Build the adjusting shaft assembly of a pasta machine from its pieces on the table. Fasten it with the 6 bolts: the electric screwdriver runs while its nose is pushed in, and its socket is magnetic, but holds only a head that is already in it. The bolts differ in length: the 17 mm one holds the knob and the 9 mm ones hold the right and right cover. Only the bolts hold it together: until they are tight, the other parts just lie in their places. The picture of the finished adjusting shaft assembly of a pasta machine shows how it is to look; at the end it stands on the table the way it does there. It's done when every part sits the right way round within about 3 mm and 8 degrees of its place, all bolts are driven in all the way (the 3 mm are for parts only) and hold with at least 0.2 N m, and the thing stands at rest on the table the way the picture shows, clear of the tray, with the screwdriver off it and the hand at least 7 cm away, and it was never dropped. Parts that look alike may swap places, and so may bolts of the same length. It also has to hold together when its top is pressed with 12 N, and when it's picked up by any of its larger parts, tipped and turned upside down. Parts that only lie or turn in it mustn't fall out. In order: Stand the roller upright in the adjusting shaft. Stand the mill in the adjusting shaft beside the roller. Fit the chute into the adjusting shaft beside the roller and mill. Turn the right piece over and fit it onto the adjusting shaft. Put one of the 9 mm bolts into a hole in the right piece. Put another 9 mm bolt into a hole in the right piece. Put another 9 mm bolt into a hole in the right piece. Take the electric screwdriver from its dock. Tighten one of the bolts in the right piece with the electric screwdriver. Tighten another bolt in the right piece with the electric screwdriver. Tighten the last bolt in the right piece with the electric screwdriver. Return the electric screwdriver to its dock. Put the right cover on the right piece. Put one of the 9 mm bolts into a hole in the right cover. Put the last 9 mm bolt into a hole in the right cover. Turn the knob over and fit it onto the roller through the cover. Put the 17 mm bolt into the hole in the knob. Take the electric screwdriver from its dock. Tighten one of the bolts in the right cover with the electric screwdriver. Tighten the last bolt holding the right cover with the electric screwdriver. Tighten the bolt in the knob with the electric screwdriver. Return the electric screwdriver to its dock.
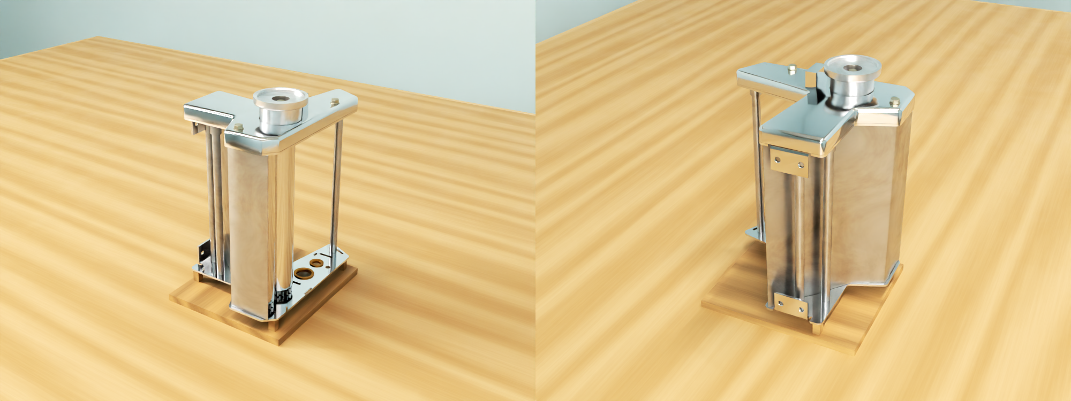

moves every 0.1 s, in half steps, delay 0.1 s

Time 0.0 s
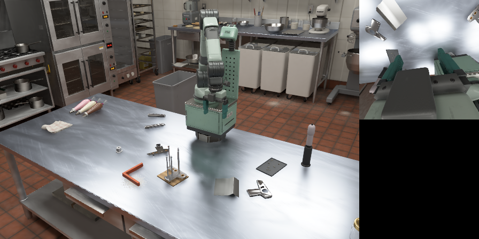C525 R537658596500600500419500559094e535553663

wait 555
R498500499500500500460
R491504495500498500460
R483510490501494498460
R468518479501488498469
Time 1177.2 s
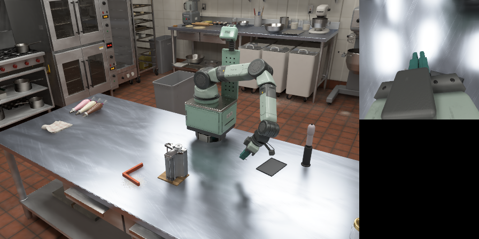C525 R569713585455583534541485590006e598614630

R413460499519498532500
R412458496518498533500
R412458496516496532500
R412458496513496533500
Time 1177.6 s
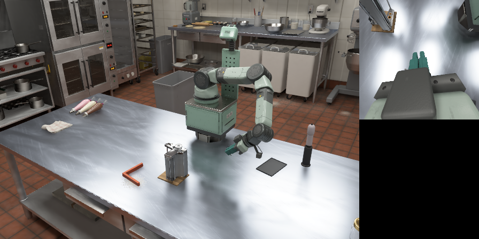C525 R549704584437564543543483589006e596619626

R411458495513496533500
R412456493512496535500
R414456493510494535500
R416458494510494535500
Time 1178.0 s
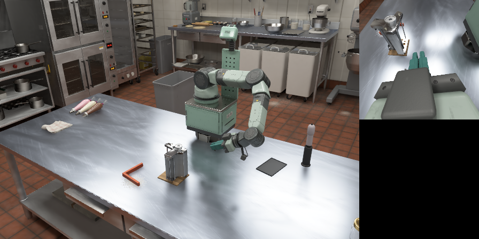C525 R530694583422542546545486588006e594625623

R412456493508492534500e500542493
R414456493505492535500
R414454493504490537500
R419458493503490534500
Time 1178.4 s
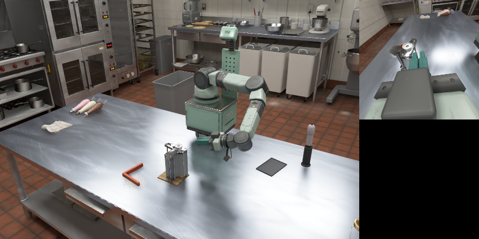C525 R511684581412518543543493590006e593634621

R423464493503490532500
R431476495501492526500
R443490499500494521500
R460506502499496513500
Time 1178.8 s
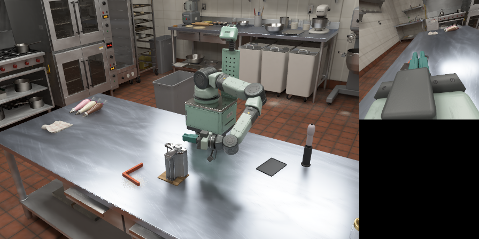C525 R495678580408497538538501593006e591643619

R475518504
R486520504499498502500
R492514502
R497508501
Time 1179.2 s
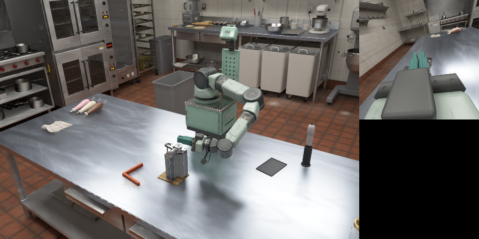C525 R490681581407493536536503593006e589649618

hold
hold
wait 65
R500504500
R500506500
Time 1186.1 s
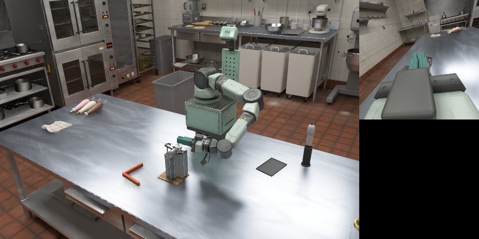C525 R490681581407493536536503593006e589649618

R500508500499500497500
R500510500
R500508500498500499500
R500504500498500499500
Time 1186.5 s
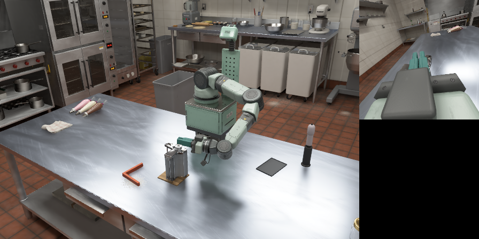C525 R490683581407495536536503593006e589650617

hold
hold
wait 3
R501502498
R501504498
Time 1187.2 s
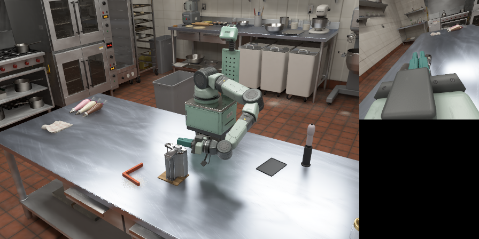C525 R490684581407495536536503593006e589650617

R500506500
R500508500
R501508498
R500508500
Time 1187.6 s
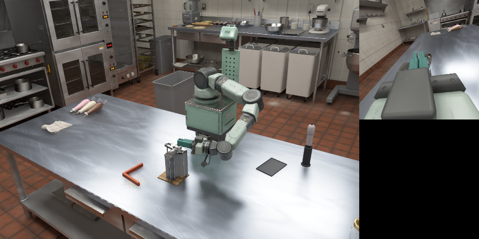C525 R490685581407495536536503593006e588650617

R500508500
R500508500
R500508500
R500500500
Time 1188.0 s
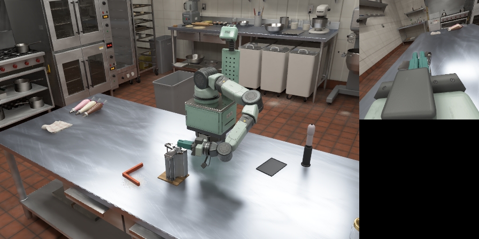C525 R490686580407495536536504593006e588652617

hold
hold
hold
hold
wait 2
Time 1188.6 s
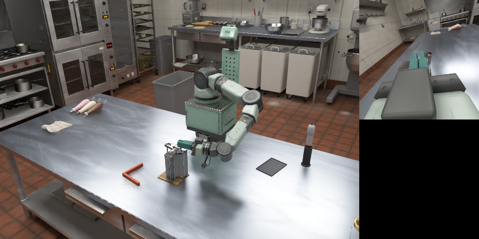C525 R490686580407495536536503593006e588651617

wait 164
R500500500500500500515
R500500500500500500504
hold
R502498501
R503494499
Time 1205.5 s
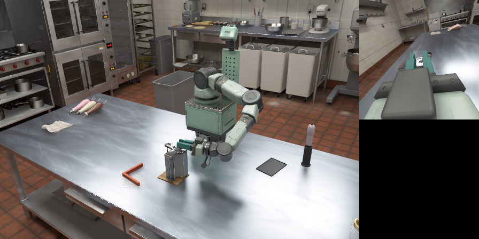C525 R490686580407495536536503593019e588651617

R510484494
R520474493498500499540
R533464491497498494540
R543458493495496488540
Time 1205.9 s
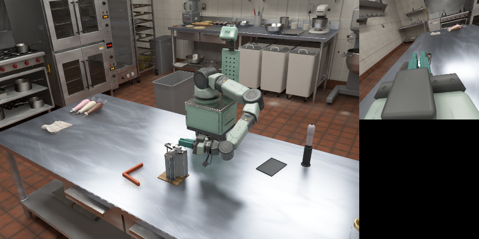C525 R493683580407496536536504593010e589649618

R559460497492492482537
R571464501489490475500
R583470504487490470500
R588480507487490470500
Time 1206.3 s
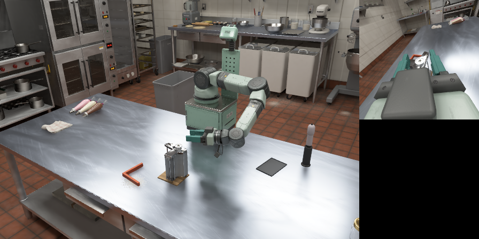C525 R505675579405511531531505595055e597634625

R597482507489490471500
R603482508491490472500
R605484509493492473500
R604488511493492475500
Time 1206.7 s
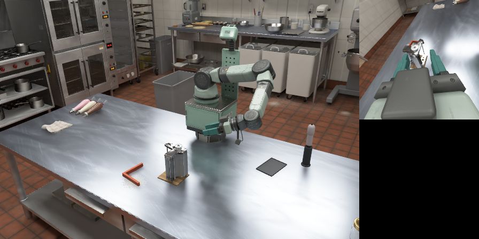C525 R526670580408534521525506597055e605615637

R605488509493492475500
R603488508495492476500
R602490507497494477500
R605490509497494477500
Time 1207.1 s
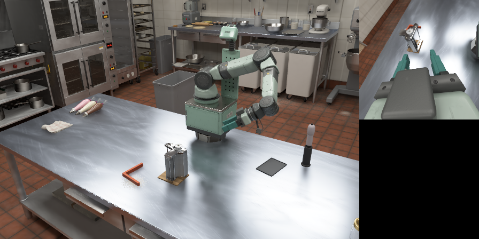C525 R549668583415551514520506598055e607604649

R605490509497494477500
R604494511497494477500
R607496510497494477500
R607494510497492477500
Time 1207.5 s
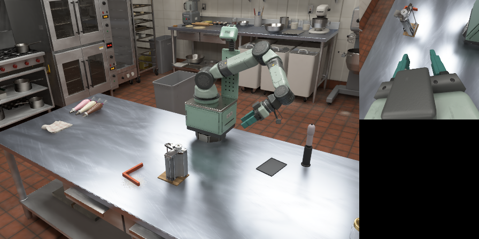C525 R572666585425565508516506599055e608597656

R607494510497492477500
R609494511499494478500e495486509
R607496510500492477500
R607498510498492476500
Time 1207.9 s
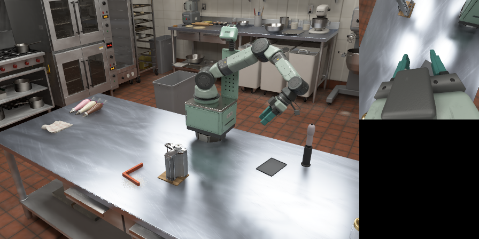C525 R596664588436577503511506599055e607594659

R609500511498492476500
R607500510501492475500
R608500509502492473500
R610504510502490471500
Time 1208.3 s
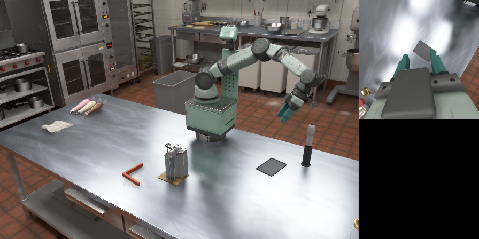C525 R619664590451587499506505600055e608595660

R607508510501488470500
R607510510502488469500
R598512510503488467500
R590516508504488465500
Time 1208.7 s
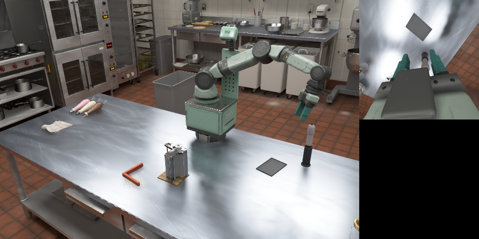C525 R644665593471596497498503600055e609598657

R578516505504488468500
R560516504504490472500
R542512503504492481500
R524508502502496488500
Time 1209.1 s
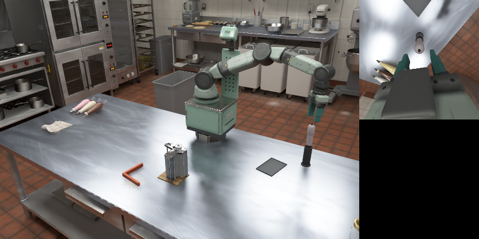C525 R661668595494600499490501599055e608600655

R510504499501498494500
hold
hold
hold
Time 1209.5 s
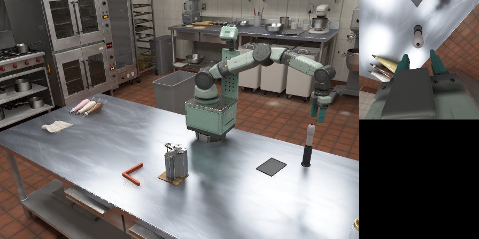C525 R664669595499600500488500599055e608600654

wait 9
R499502502
R496508500
R489514499
R485522498
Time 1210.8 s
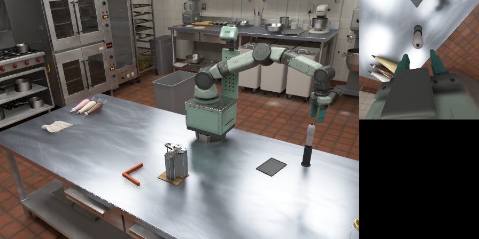C525 R663670595499600500488500599055e608600654

R482530499
R483540497
R486546497
R491550499
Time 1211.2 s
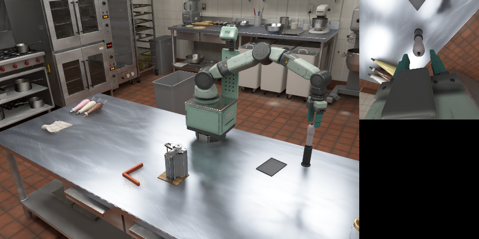C525 R660676595500600500488500599055e608599655

R497546501
R500540500
R501534498
R500524500
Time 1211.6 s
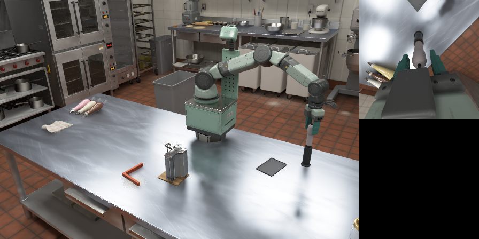C525 R659686595499600500488500599055e609602654

R500514500
hold
hold
hold
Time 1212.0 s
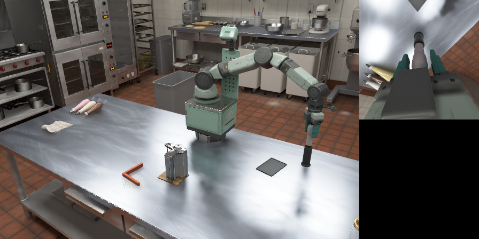C525 R659690595499600500488500599055e610604654

hold
R500500500500500500460
R500500500500500500460
R500500500500500500460
R500500500500500500460
hold
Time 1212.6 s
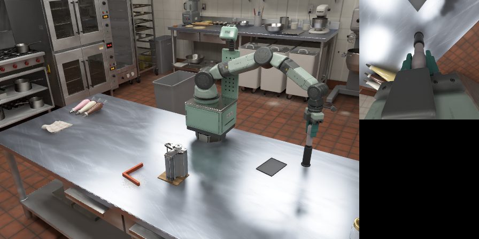C525 R659690595499600500488500599035e610604654

hold
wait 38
Re492492491
Re481484480
Re476484473
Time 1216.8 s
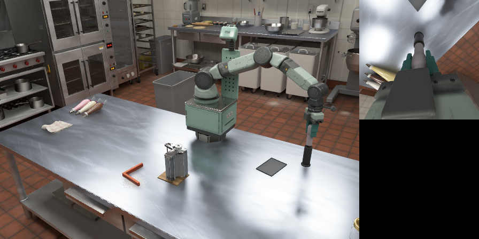C525 R659690595499600500488500599035e609603653

Re471482465
Re471486465
Re474490469
Re476494470
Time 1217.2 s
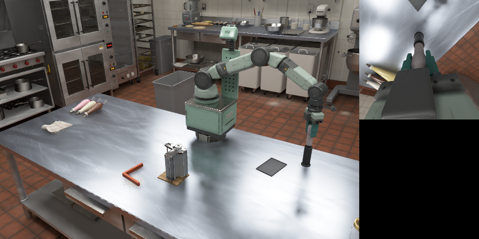C525 R659690595499600499488501599035e604600647

Re476496470
R500498500e479496476
R500496500
R500488500
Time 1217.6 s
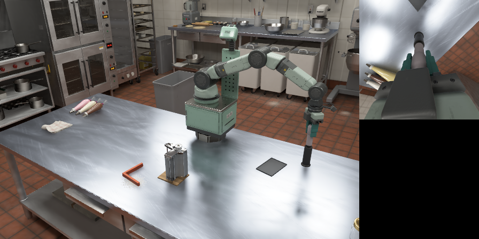C525 R659690595499600500488500599035e600599641

R500476500
R502458501
R502438501
R501420503
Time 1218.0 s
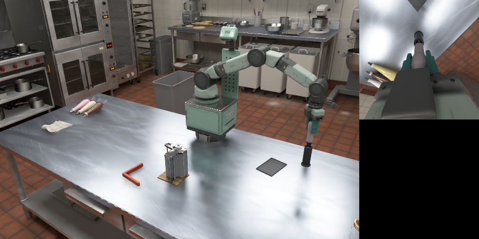C525 R659683595499600500488500599035e599597641

R502406501
R500404500
R500406500
R497412501
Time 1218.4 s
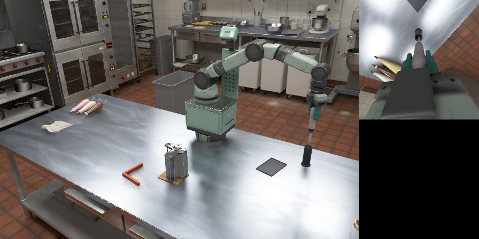C525 R659663595499600500488500599035e596591644

R497422501
R487432499
R471452498
R448466498
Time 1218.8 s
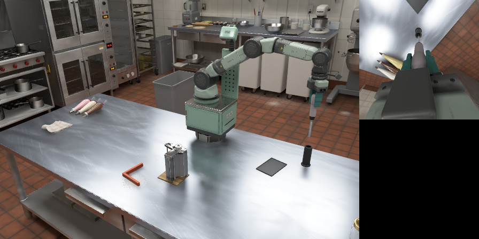C525 R657647595499600500488500599035e593587645

R427480499
R411488498
R400494498
R395498498e422444511
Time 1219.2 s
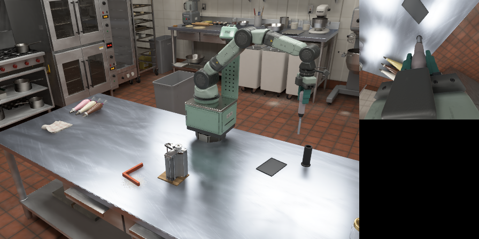C525 R640644594500600500488500599035e583574648

R394498497
R397496499e428458514
R397496499
R397496499
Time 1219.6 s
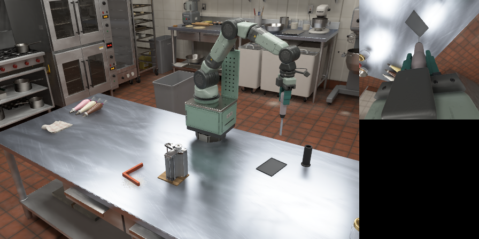C525 R617644594500600500488500599035e566564651

R395498498
R395498498
R400498498
R400498498
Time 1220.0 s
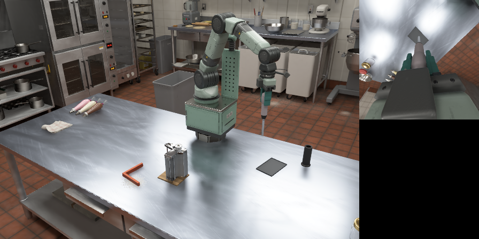C525 R594644593500600500488500599035e554557657

R396498496
R398498493
R396498489
R398498485
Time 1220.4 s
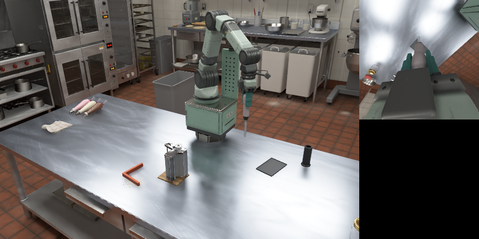C525 R572644592500600500488500599035e546554662

R398498481
R402498483
R399498484
R398498490
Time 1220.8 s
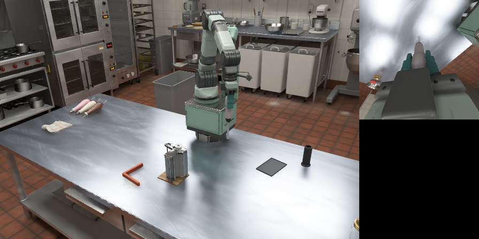C525 R550644588500600500488500599035e540553662

R395498495
R397498499
R397498503
R398498509
